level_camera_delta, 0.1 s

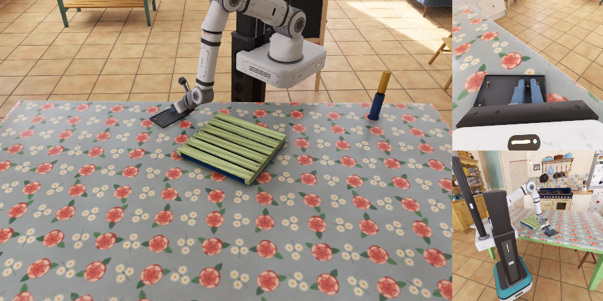R -232 894 1362, -63 61 48, 61 1 79, 12. Base. Camera 1672, 0 64 77, 100 0 0

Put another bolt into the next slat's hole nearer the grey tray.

R500500500500500500488 B500500500
